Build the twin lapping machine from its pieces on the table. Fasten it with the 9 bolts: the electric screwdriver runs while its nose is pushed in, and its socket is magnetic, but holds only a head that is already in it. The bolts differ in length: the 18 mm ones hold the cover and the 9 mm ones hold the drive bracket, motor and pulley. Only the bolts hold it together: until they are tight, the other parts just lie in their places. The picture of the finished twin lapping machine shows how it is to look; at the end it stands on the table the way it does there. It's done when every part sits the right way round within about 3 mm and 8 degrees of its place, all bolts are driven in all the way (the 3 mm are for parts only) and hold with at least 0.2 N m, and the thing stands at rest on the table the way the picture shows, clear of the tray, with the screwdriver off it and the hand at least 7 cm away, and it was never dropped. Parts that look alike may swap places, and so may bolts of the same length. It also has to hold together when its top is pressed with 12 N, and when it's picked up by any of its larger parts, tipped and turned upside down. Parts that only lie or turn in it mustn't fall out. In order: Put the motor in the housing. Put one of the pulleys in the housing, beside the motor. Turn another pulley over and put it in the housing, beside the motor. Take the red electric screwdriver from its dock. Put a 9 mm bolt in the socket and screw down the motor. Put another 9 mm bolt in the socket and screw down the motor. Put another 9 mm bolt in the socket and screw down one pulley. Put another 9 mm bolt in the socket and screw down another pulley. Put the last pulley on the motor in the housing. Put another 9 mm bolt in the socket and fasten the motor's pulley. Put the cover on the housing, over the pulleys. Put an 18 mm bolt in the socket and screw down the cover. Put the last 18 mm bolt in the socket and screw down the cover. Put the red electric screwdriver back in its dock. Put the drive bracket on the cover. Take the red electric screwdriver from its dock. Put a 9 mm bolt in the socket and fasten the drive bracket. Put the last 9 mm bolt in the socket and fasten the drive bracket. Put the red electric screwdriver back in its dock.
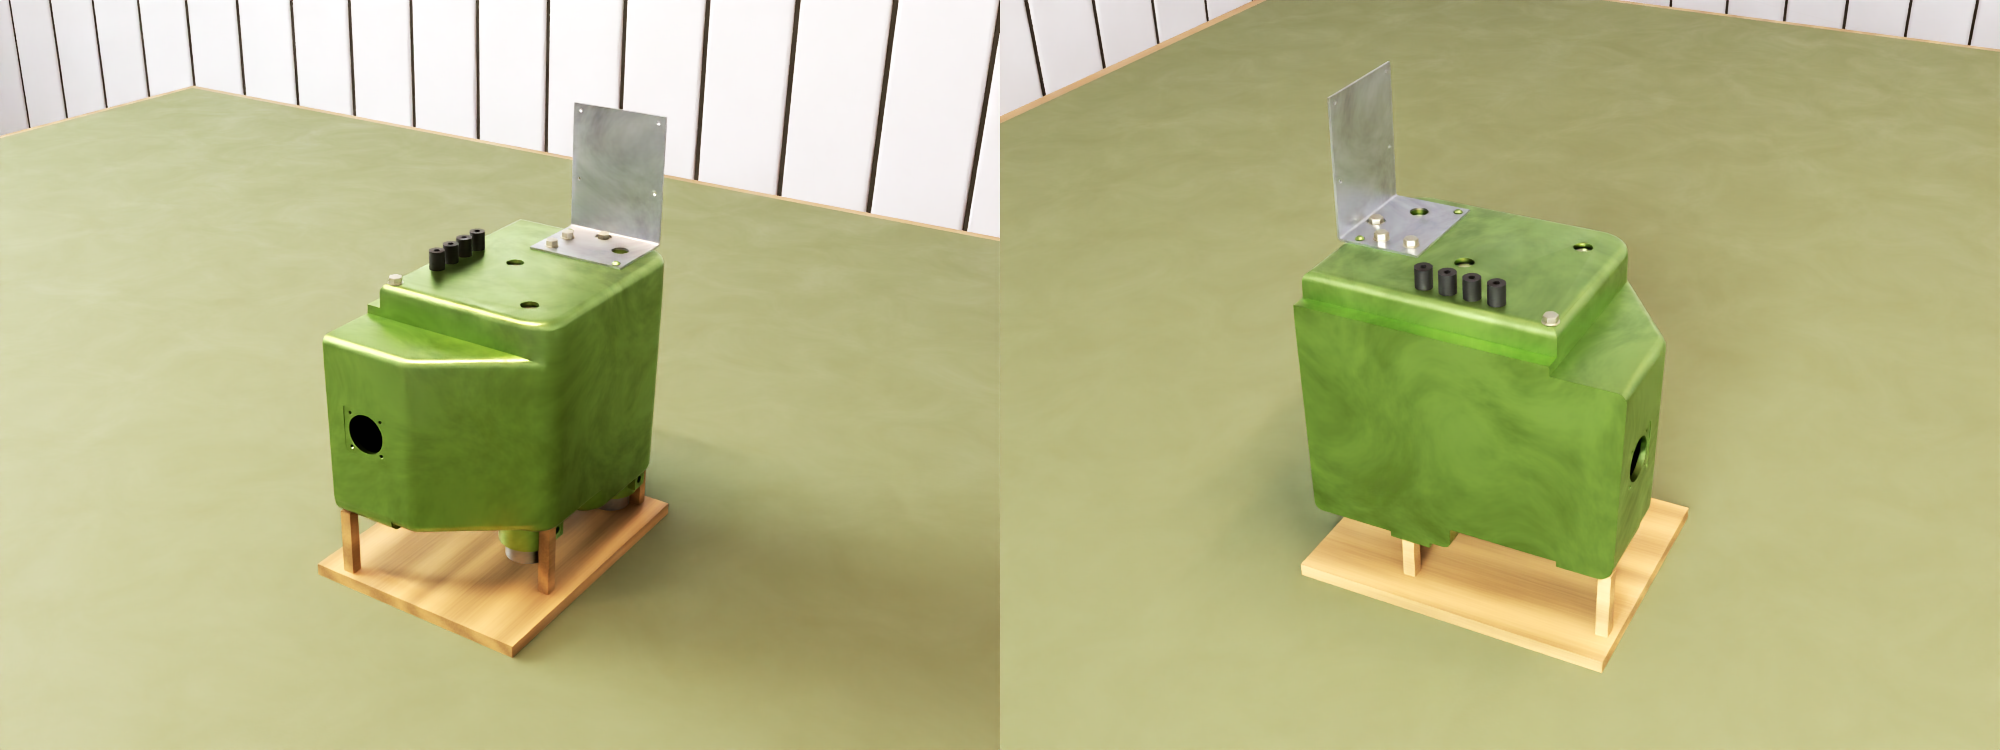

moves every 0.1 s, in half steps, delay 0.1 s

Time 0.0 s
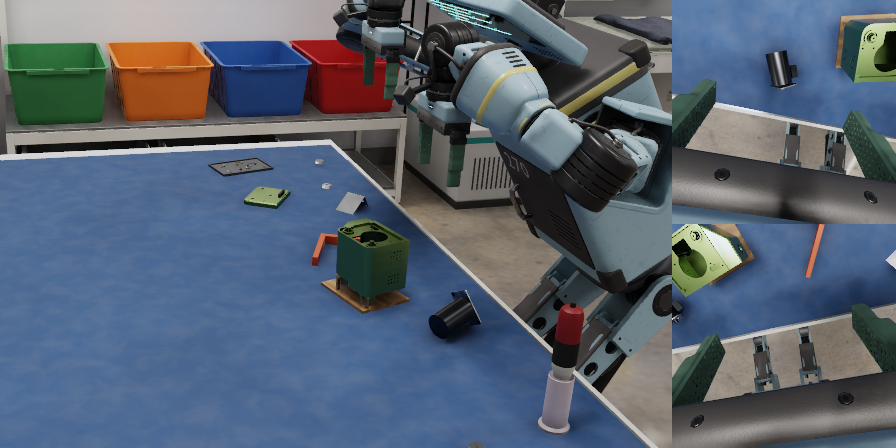C522 R528612705499600500469499595110e520593774 L550626622500600500469500595109e600606576

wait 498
L497502500501500502500
L491504501502500503500
L487508502502500506500
L481512504503500508500
L476514505504500509500
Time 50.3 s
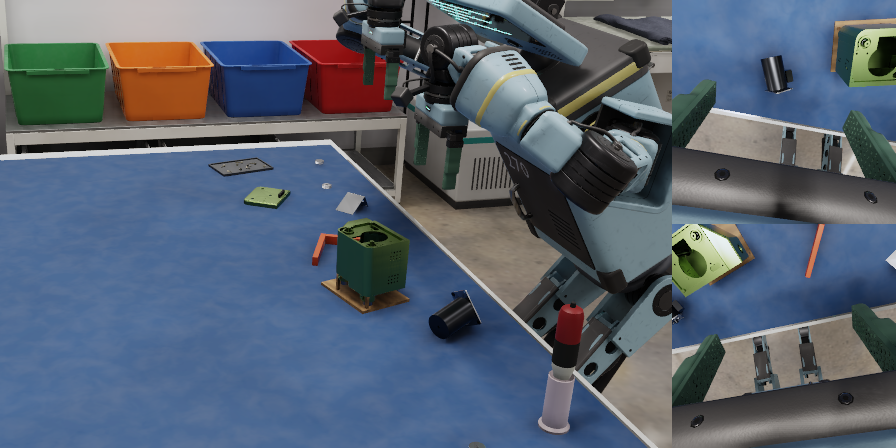C522 R528612705499600500469499595110e520593774 L548628623496600502469497595109e600607576

L470516507504500512500e502504499
L465518506506500515500
L459520505507500517500
L455522506506502518500e503510498
Re500500500 L450522506506502523500
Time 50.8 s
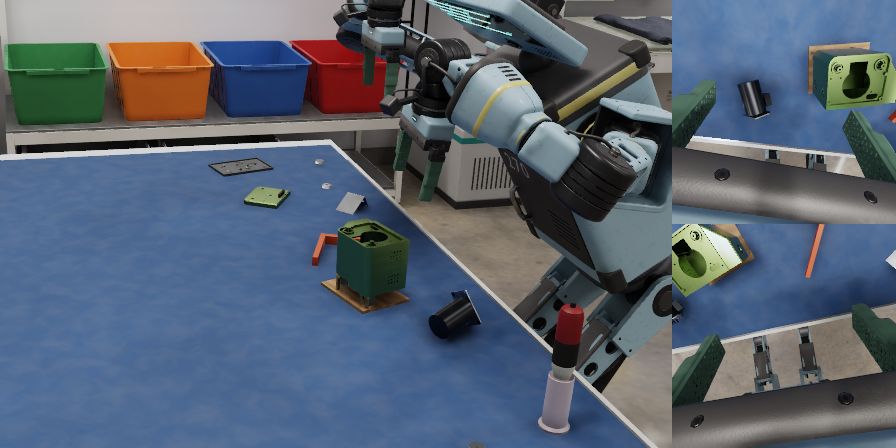C522 R528612705499600500469499595110e520593774 L538633624483598507470488595109e601610575

L446520504506502525500
L442520505505504528500
L439528504504506529500
L438520503503508532500e506520495
L437518501502508533500
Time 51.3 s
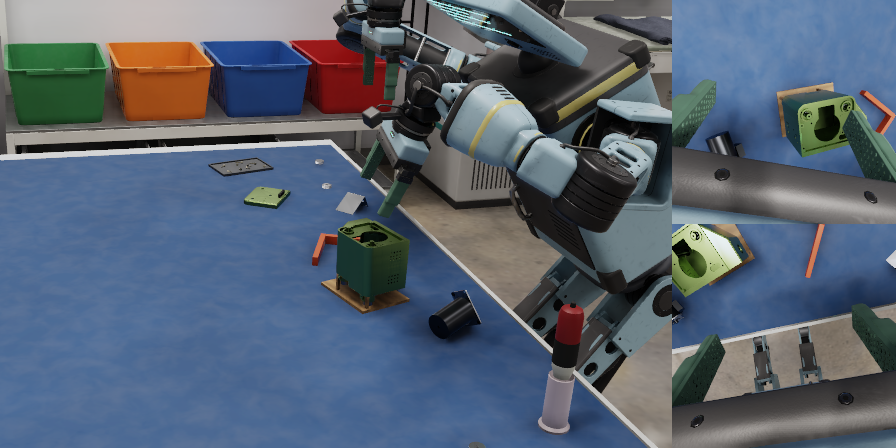C522 R527612705499600500469499595110e520593774 L522639626460591513479477595109e601614575

L438516503501510536500e508520494
L441516503500512537500
L441508503496514540500e511522495
L445506505496516542500
L453508510496520542500e513522493
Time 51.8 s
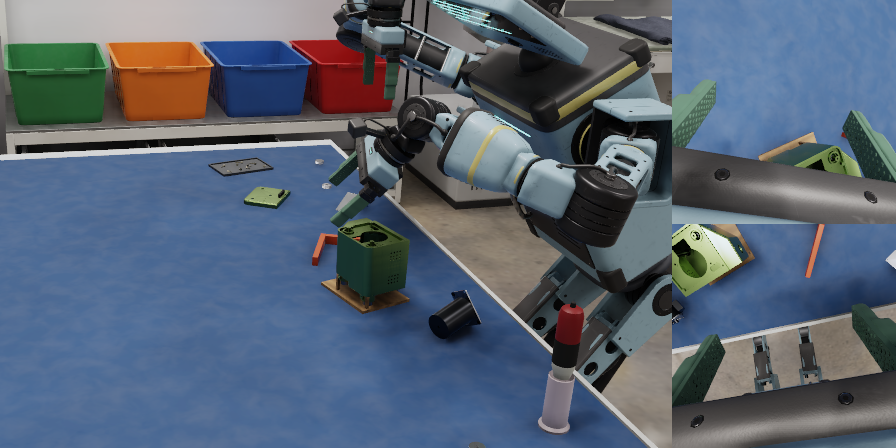C522 R528612705499600500469500595110e520592774 L505642627433572519499473596109e603620573

L459510512493522542500
L466500517492522543500e512522496
L475498523490526544500
L484502529487528547500e514522495
L493506532484530546500
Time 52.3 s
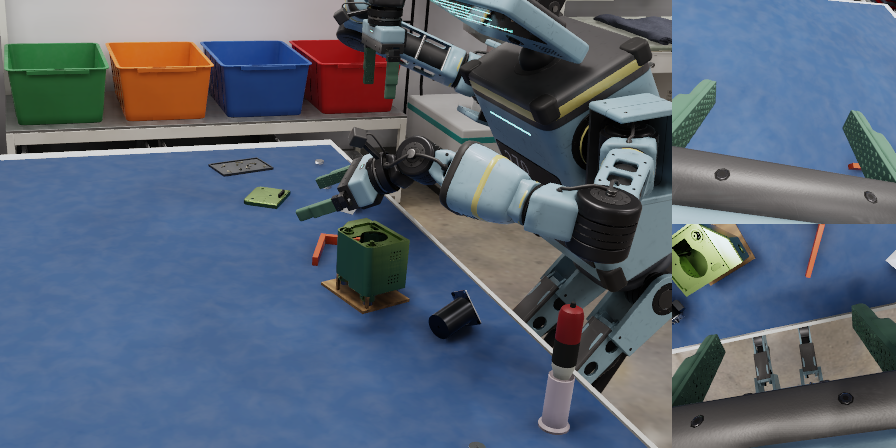C522 R528612705499600500469500595110e520592774 L495644631415542532529487595109e606626572

L504496536484532546500e512522496
L512484541485534548500
L518478546485536548500e507510500
L527478547486536545500
L532470548486538542500
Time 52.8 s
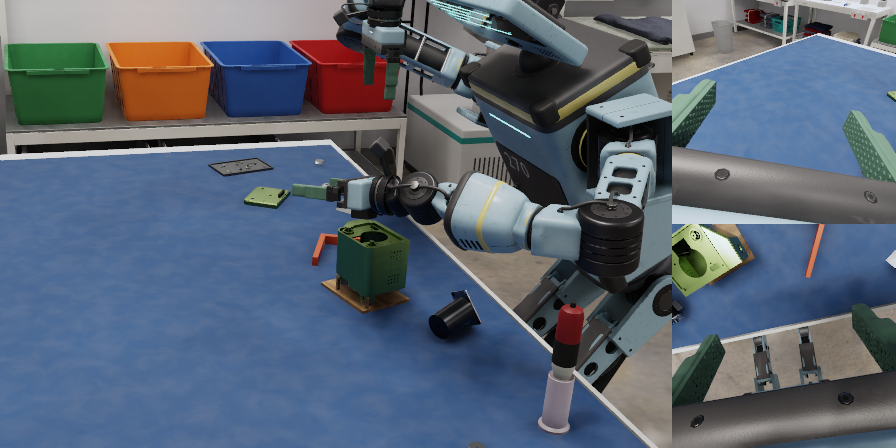C522 R528612705499600500469500595110e520593774 L498640643418510556557521580109e609631571

L537468548488542538500e494490499
L544470547485546533500e491490501
L554490545480546527500
L561506540476548522500e494482502
L564524530473548517500
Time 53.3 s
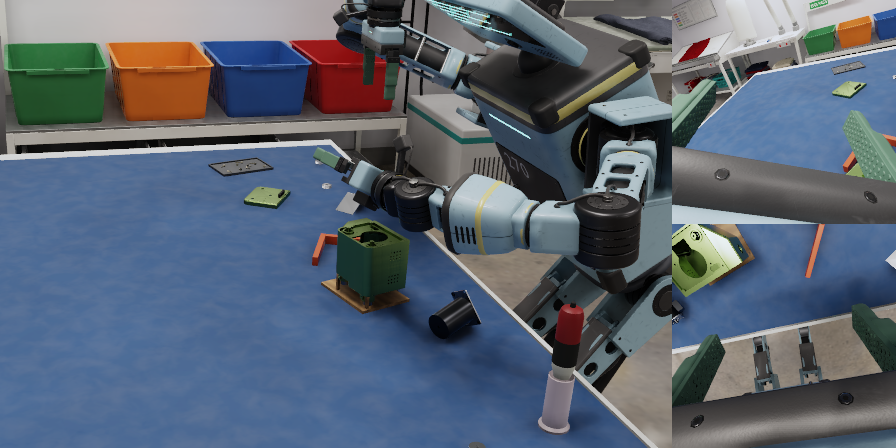C522 R528612705499600500469499595110e520593774 L511635656446499584572552546109e608628572

L566538519469548512500e492486503
L566550509466546507500
L565558498464542501500e494488502
L562564483460540496500
L556564472461536494500e494488502
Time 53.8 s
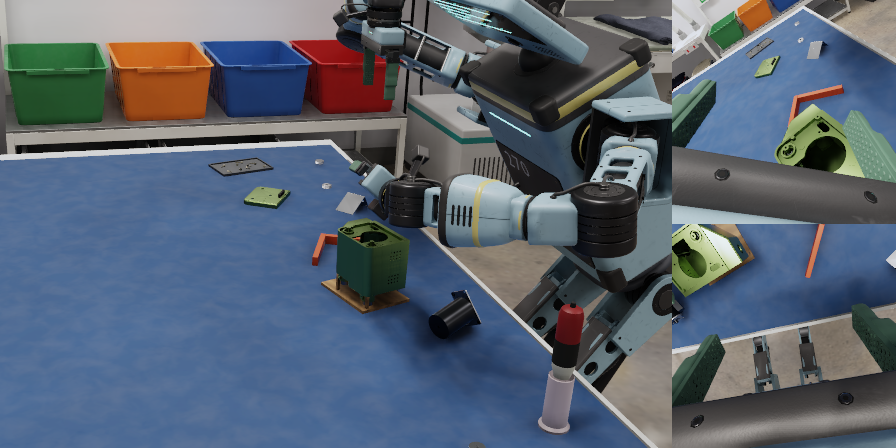C522 R527613705499600500469499595110e520593774 L529648658486525596577563495109e606624572

L552562463460532492500
L549562452457530489500e494488502
L543556444459526488500
L537550441461522486500
L534540441462520488500e495488504
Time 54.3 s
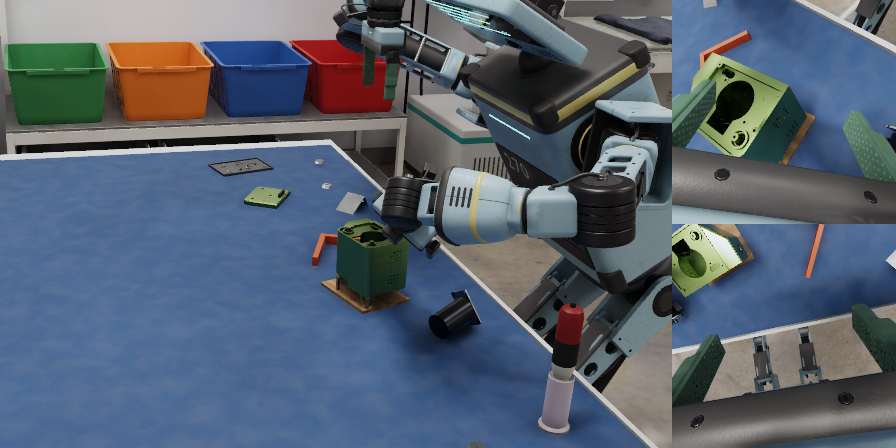C522 R527612705499600500469499595110e520593774 L542665645515559579575545451109e605621572

L530534439463516487500
L526530440466512487500
L523526444469510488500
L519518447471510491500e497496500
L516512454474508492500
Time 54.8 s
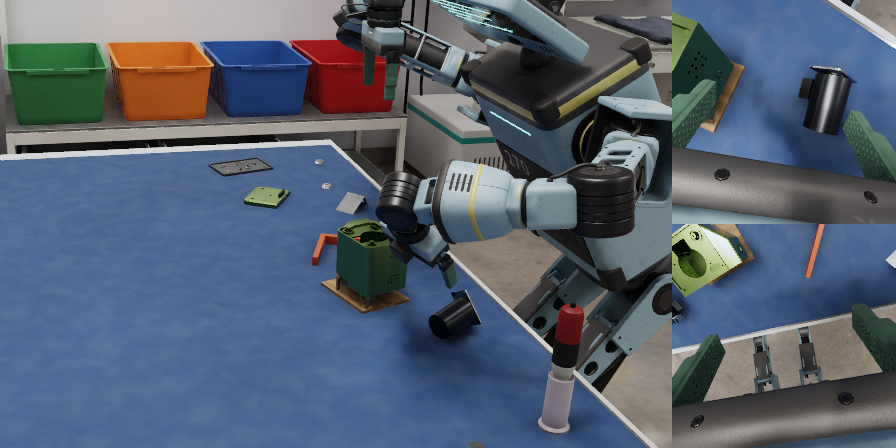C522 R527612705499600500469500595110e520592774 L550673629532578553571518431109e604617573

L514508461479506491500
L510502466483504493500
L508506474486502495500
L504502482490502497500
L503502490
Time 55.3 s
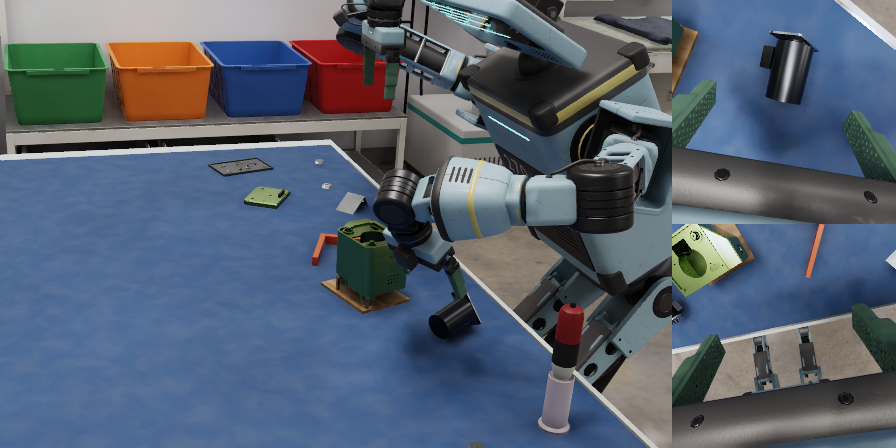C522 R528612705499600500469499595110e520593773 L553675619539584538568501427109e604616573

hold
hold
L500500500
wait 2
L500500500500500500495
L500504500
L500508500500500500481
L500514500
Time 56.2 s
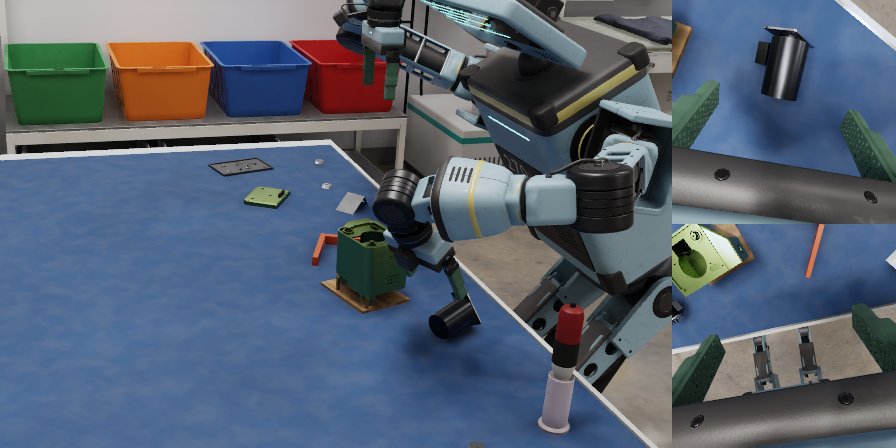C522 R528612705499600500469499595110e520593773 L553676619540584536568500427104e603616573

L501520502500500500484
L502526503
L504532505499500498492
L506532505
L506528505
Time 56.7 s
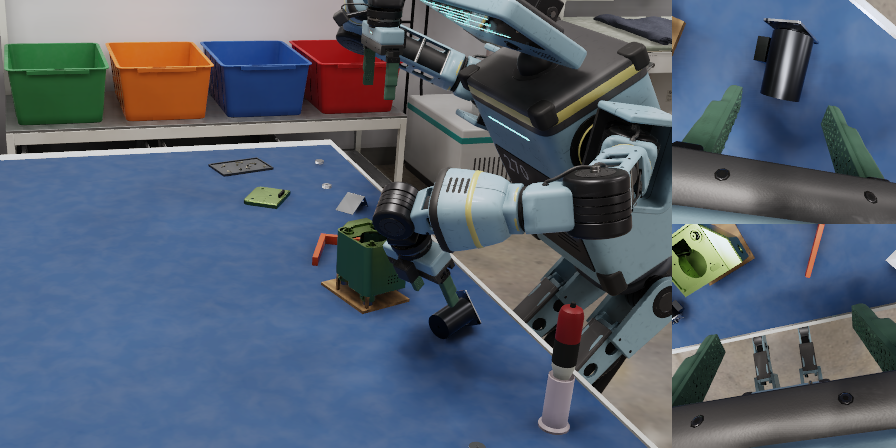C522 R528612705499600500469499595110e520593773 L554682619540584536568499427068e603618573

L506520505
L506512505
L502506503
L501502502
hold
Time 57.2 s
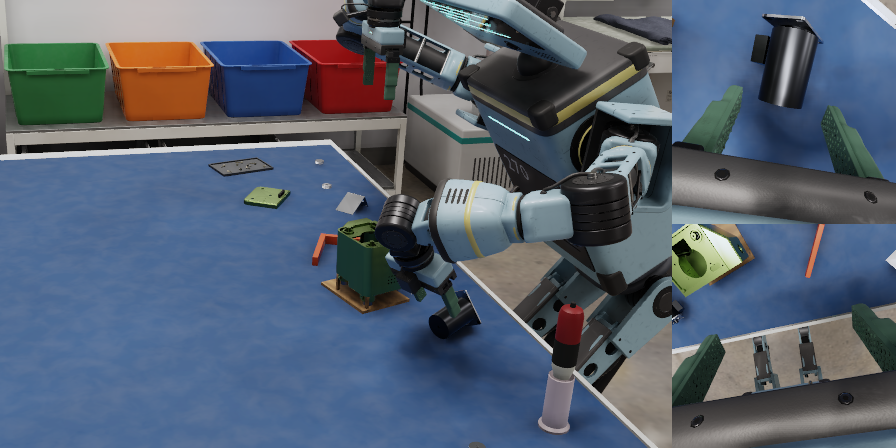C522 R528612705499600500469499595110e520593773 L555687620540584536568499427068e603620573

hold
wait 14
L500504500
L504510502
L507518507
L513526511
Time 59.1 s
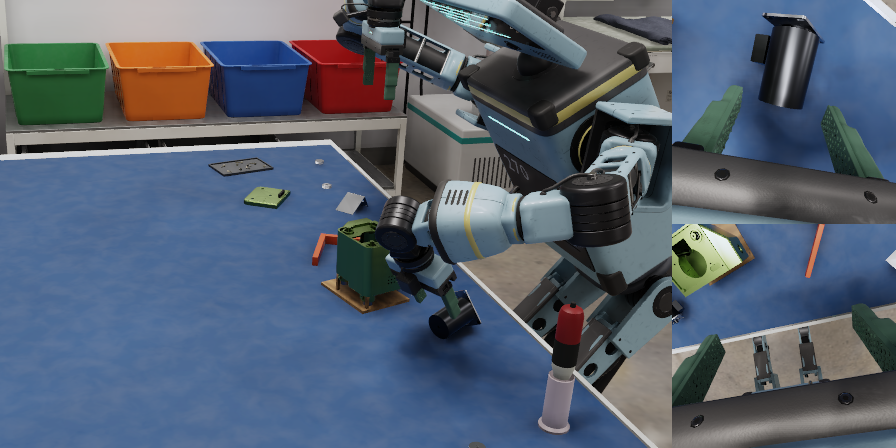C522 R528612705499600500469499595110e520593773 L555688621540584536568499427068e603621573

L518532514
L519536516
L517534513
L514526509
L510520507
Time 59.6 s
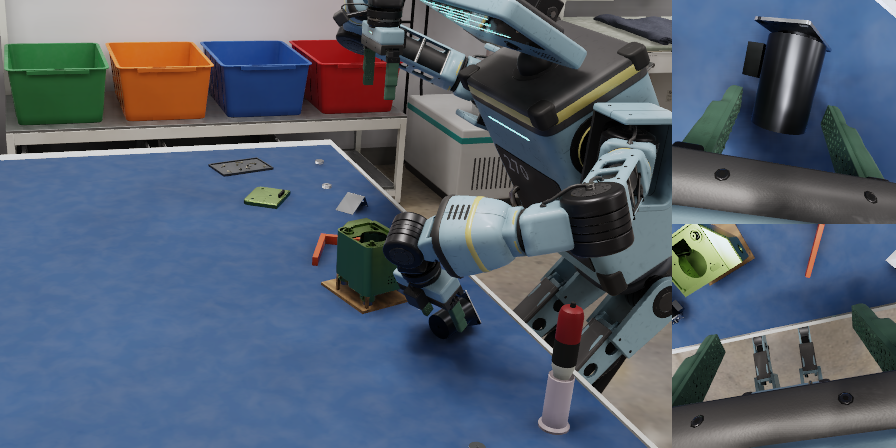C522 R528612705499600500469499595110e520593773 L560696624540584536568499427068e604625573

L507514507
L504508505e500496500
L501504502
L500502500
hold
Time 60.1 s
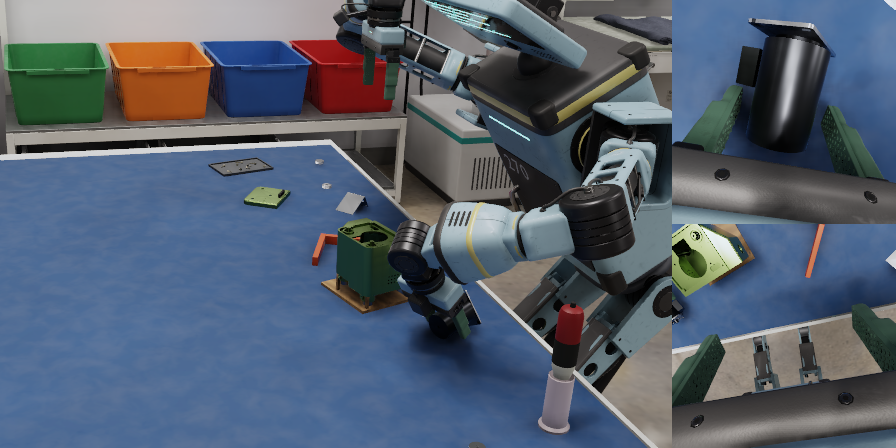C522 R528612705499600500469499595110e520593773 L562700626540584536568499427068e604625573

L500500500500500500460
L500500500500500500460
L500500500500500500460
L500500500500500500460
L500500500500500500490
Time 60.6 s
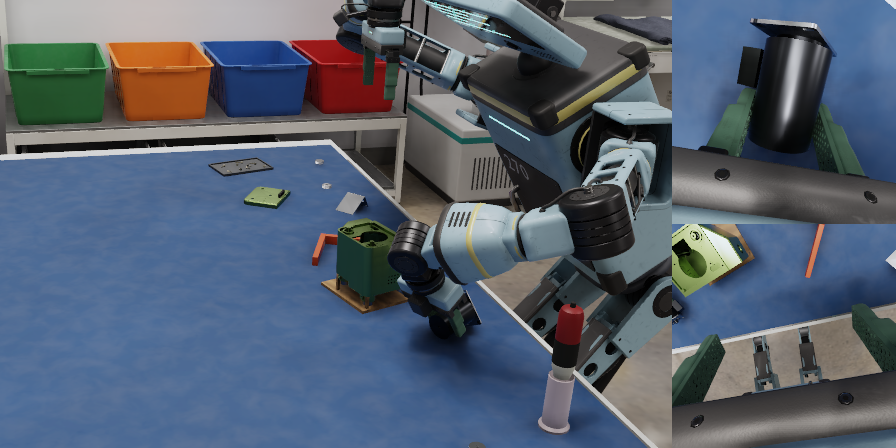C522 R527612705499600500469499595110e520593773 L562700626540584536568499427048e604625573

L500500500500500500490
L500500500500500500490
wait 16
L500498500
R499504498496502498500e503496510 L503492500
R498510497490506497500e504494522 L503480500
R495516496486508495500e505498534 L500464503500498500500
R493522493480512492494e502508540 L495446506501492502500
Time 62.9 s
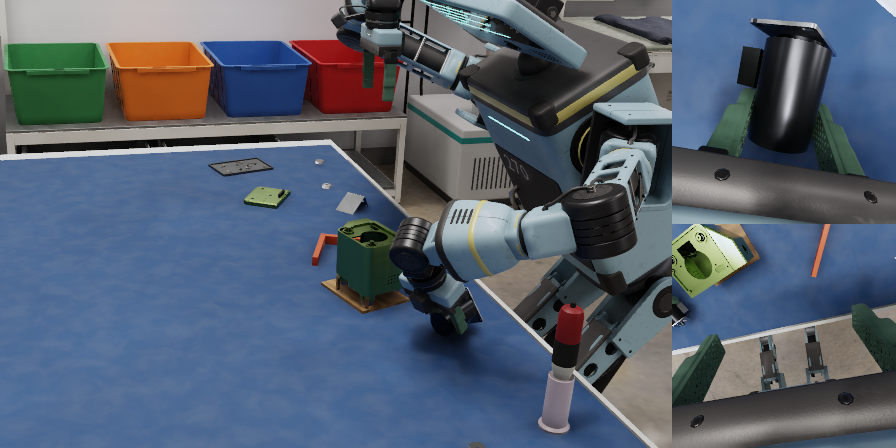C522 R527614704501600496472504596110e521593776 L562697626540584536568499427048e605625572

R487528489475516489500 L493432510501484502500
R486528488471516487492 L484418516502476503500
R487530489471518487500 L478412524505468504500
R489528491471518487496 L472404530509460506500e527466493
R489528488471516484500 L471402531511456505500
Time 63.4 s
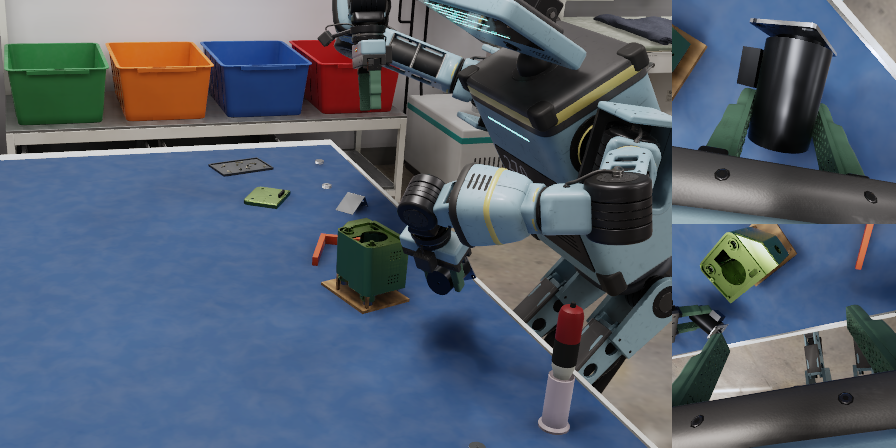C522 R524622702509595470489531594097e520601787 L558677630528585545583503444048e610618570

R489530488472516481497 L469408535511456502500
R486530488472516481500 L463424541513458501500
R486528491472516481497 L454440553516460501500
R486528491473514480500 L446460569519460499500
R487528492473514480500e512546538 L441476579520460498500e465490513
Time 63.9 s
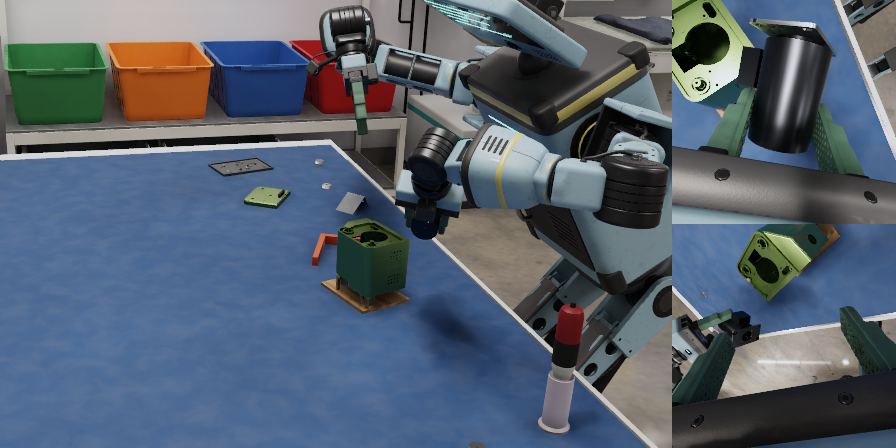C522 R520630699518581444510555583091e521615799 L547656643504579562598509483048e613612570

R489528491472514478500 L435486584523460498500
R490526490475512479495 L433492585525462497500
R494528485479510481500 L435496584525464494500
R498526480482506486500 L439498579525468494500
R504524478489504491500 L450502568522476496500e453502524
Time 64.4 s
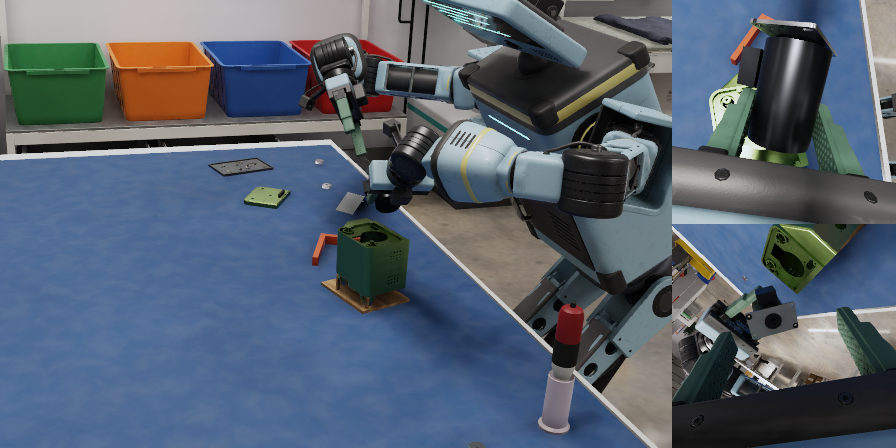C522 R518637695524561425531569566086e524628807 L530654666482564575598503521048e601611575

R506520478 L466506552516484498500
R504514482499502498500 L479506532510490500500
R503510488 L490510517
hold
R502502499
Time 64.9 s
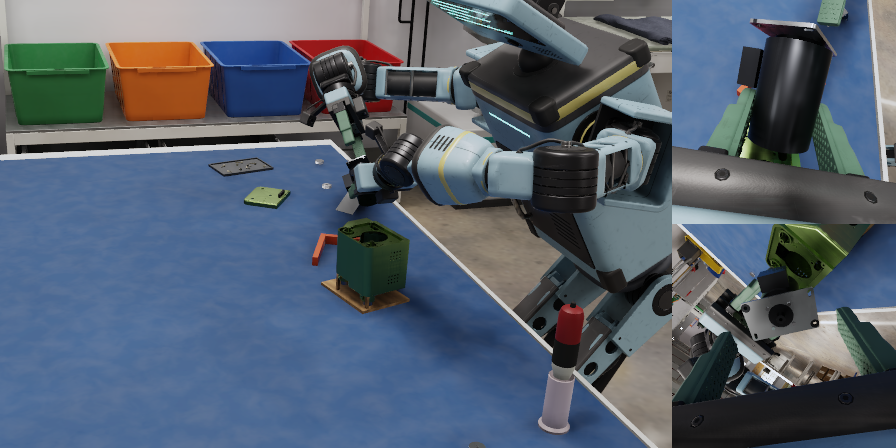C522 R518641691525557422534570563086e524631805 L523655676475557578595498532048e592611580

hold
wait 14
R502502496
R502504489497498500500
R504508482
R505514476499498498500
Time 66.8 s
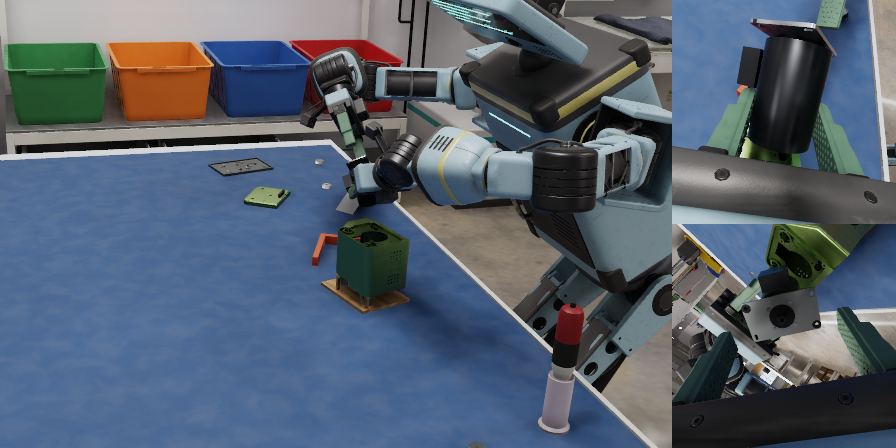C522 R519642689525557422534571562086e523632804 L523656676475557578595499531048e591612580

R506514478500498500500
R507512483500498500500
R506506488
R503504493
hold
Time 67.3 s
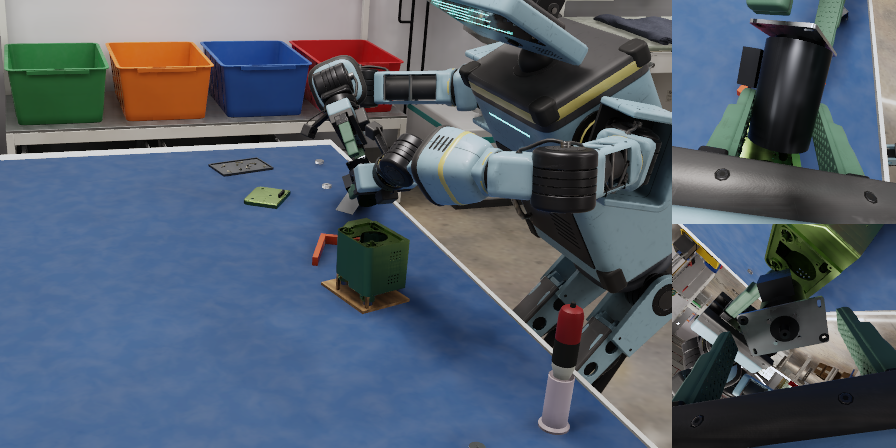C522 R520645684527556422533571563086e522634800 L523656676475557578595499531048e591612580

hold
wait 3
R500500500500500500460
R500500500500500500460
R501500502500500500460
R502498499498500501460
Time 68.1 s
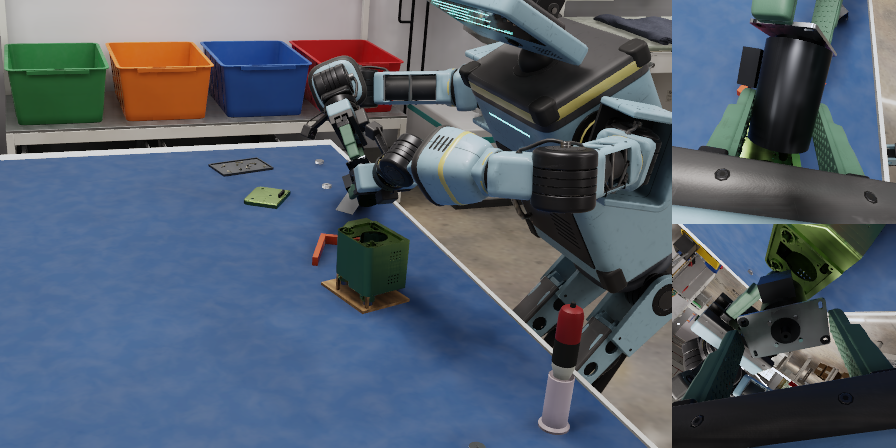C522 R520646684527557422533571563069e522634800 L523656676475557578595499532048e592612580

R500498500498500501490
R500498500500500500490
R500498500500500500490
hold
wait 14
L501500502500500500514
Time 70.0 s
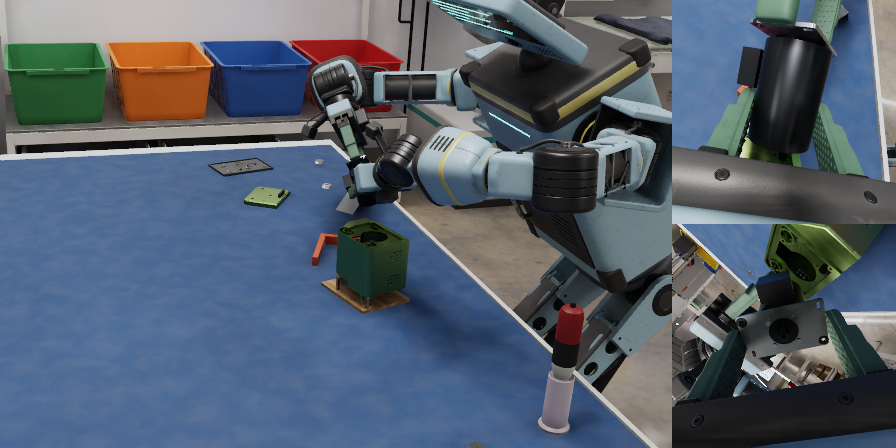C522 R520646684527557422533570563069e522634800 L523656676475557578595499532048e592612580

hold
hold
hold
L502498496
L505494489
L508484480
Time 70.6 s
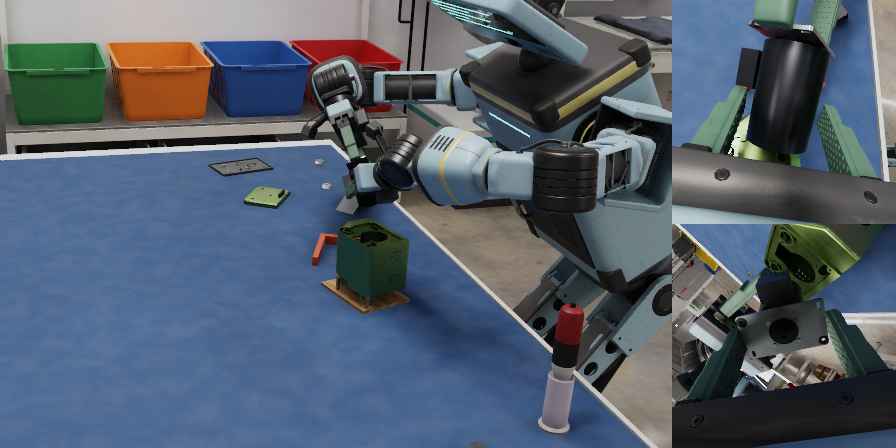C522 R520646684527557423533570563069e522634800 L523655676475557578595499532062e592612580

L509476469
L512470462
L515470459
L513474466
L508482477
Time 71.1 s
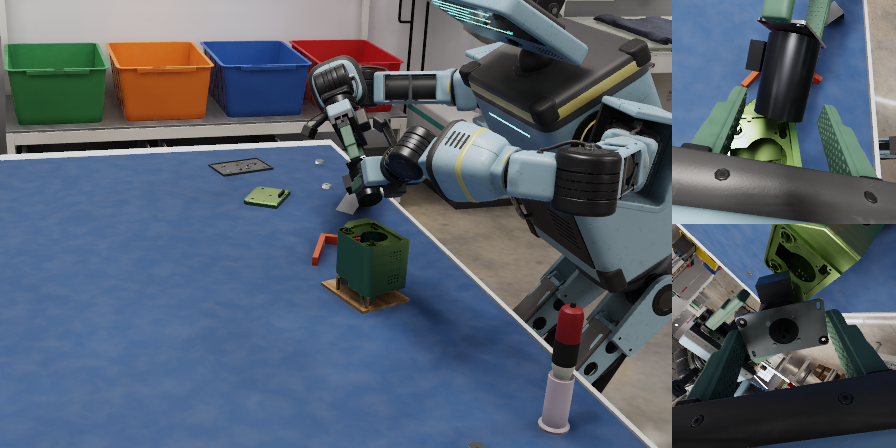C522 R520646684527557422533570563069e522634800 L526649668474556578595499532062e600611576

R500498500 L503490488
hold
L499500498
hold
hold
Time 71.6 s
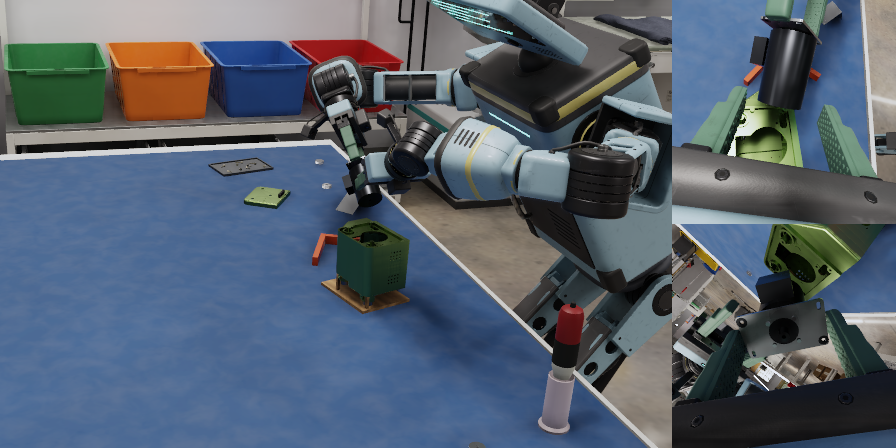C522 R520646684527557423533570563069e522634800 L527646664475557578595499532062e602611574

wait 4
L502498499
R500498497501498504500 L503496493
R503500493506496508500 L507496485496500501500
R505498489509494513500 L510496473489502498500
R506496484512490516500 L514498461483504497500
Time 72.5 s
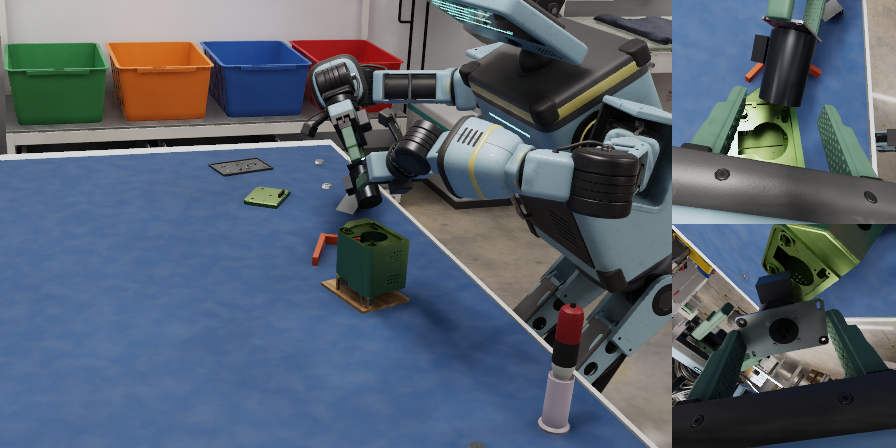C522 R520646683526562425528569567069e521633798 L528646662475559577595499531062e604610574

R506496481514488519500 L517500448476504498500
R508496480516486523500 L520502439470504497500
R508496480519484523500 L523502436466506495500
R508496480519482523500 L523504436466508495500
R508494477519482523500 L524504434466508495500
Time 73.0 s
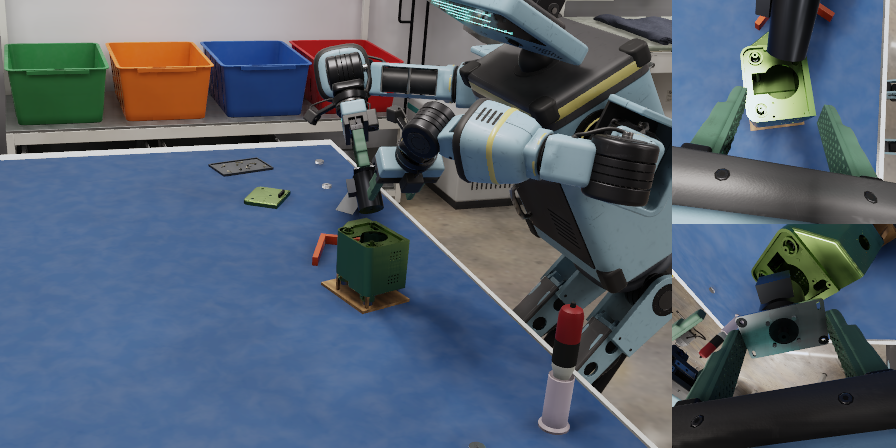C522 R522646677520578441505559580069e517624786 L533646646480577560596504526062e609605573

R508494477521482522500 L522502432465508493500e514472502
R509494479521480519500 L522500432465508493500
R508492480520480518500 L522498435465508493500
R508492477520480518500e506458439 L521500433465510493500
R508494477522478516500 L522500432464510491500
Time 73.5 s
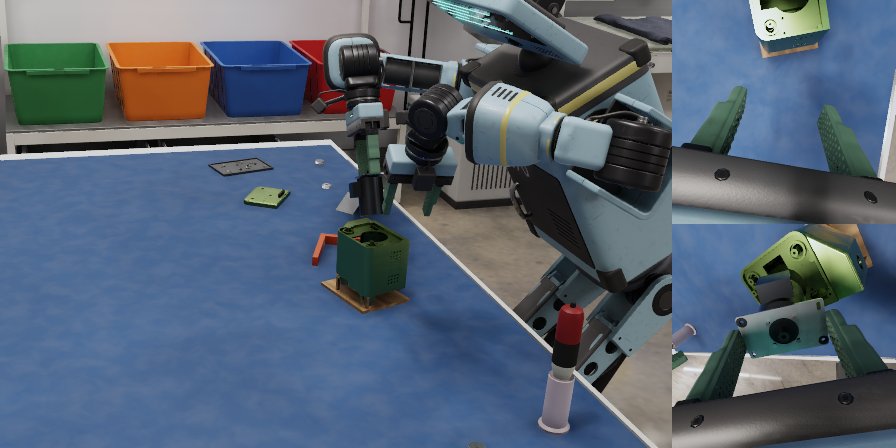C522 R524645671513592463479539589069e515614769 L539646627489593534598505517062e613599573

R508492477522478516500 L524502434466508490500
R508492480523478515500 L522502438469508491500e503508498
R508490480523478515500 L520500446474508492500
R508494480524480512500 L516500457478506494500
R506498481520480510500 L509498471485504496500
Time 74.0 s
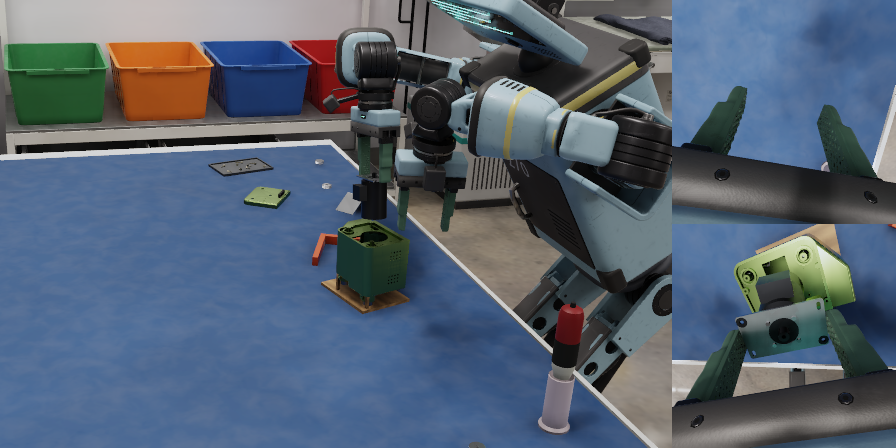C522 R526644665504599487455513589069e519605750 L544647610498600507600501508062e614598573

R507506485517484507500 L507500485490502497500
R503512490512488506500 L503500493
R503514493508492504500
R503514498
R502510499
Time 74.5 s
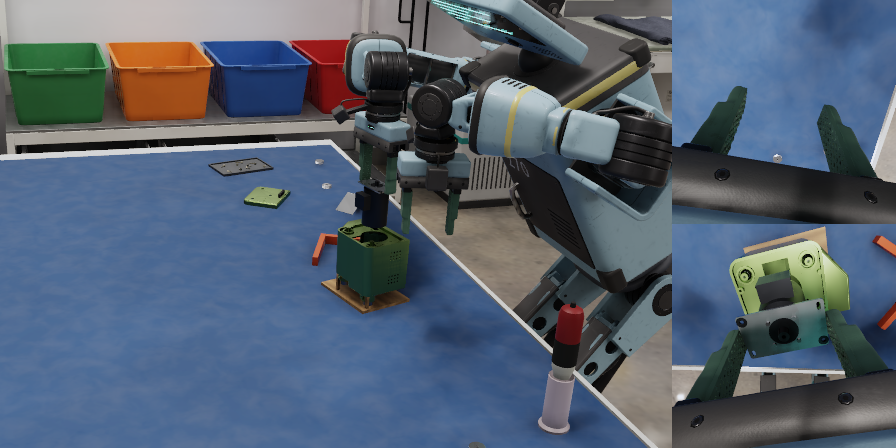C522 R527647662499600501445499583069e523603738 L545647607500600500600500507062e615597573

hold
hold
R500496500
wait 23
R500498500
R500500500
R500504500
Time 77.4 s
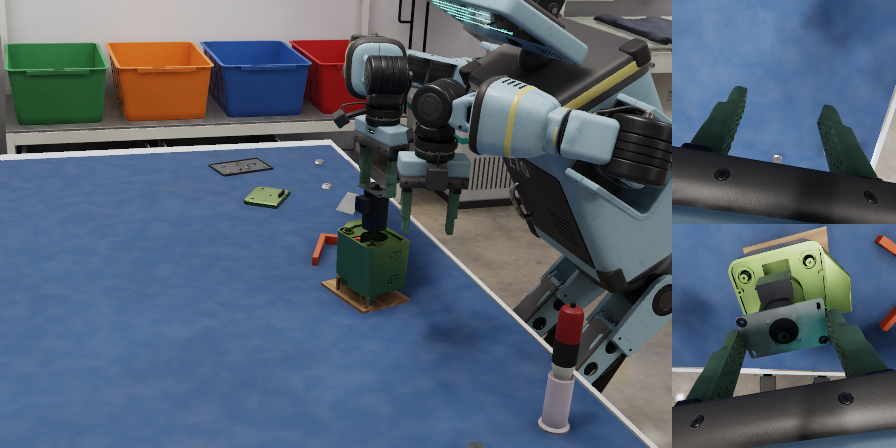C522 R528649662499600501445499583069e523603738 L545647607500600500600500507062e615597573

R502506499
R503508500
R503512500
R501518502
R501526502
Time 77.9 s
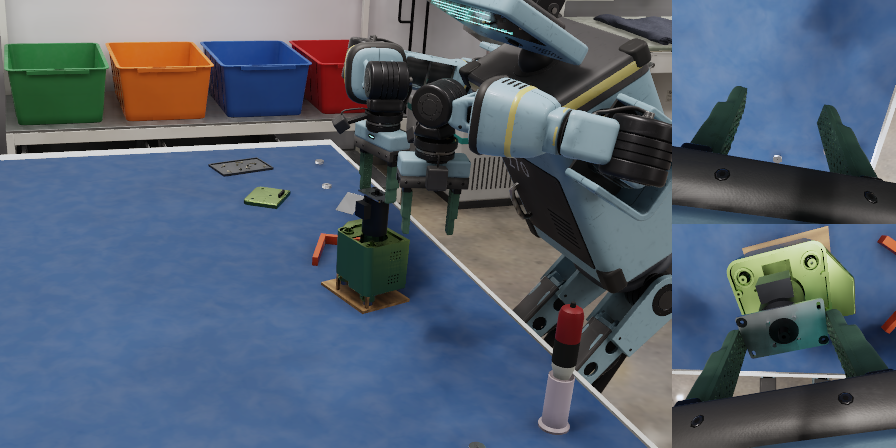C522 R528652661499600501445499583069e523605738 L545647607500600500600500507062e615597573

R500534500
R500542500
R503546500
R503546500e497518502
R503540500
